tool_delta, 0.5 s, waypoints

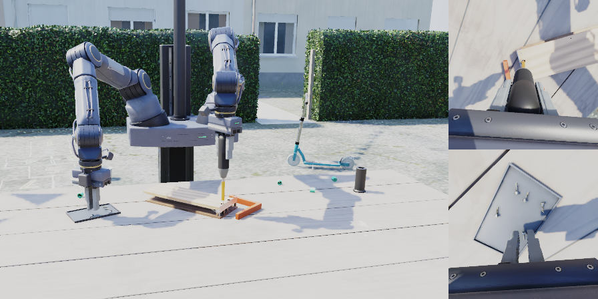R -404 501 1297, 0 100 0, 95 0 -32, 12. L 7 334 1336, 0 100 0, -64 0 77, 36. Base. Camera 538, 0 23 97, 100 -2 0

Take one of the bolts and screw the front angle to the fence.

R500500500 L500501506500500500483 B500500500
